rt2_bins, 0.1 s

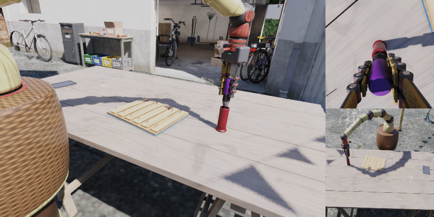R 594 -562 179, 0 0 -100, 56 83 0, 30. Base. Camera -214 -667 437, 82 40 -41, 46 -89 4

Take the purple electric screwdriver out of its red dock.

0 128 127 141 128 128 128 255 128 128 128
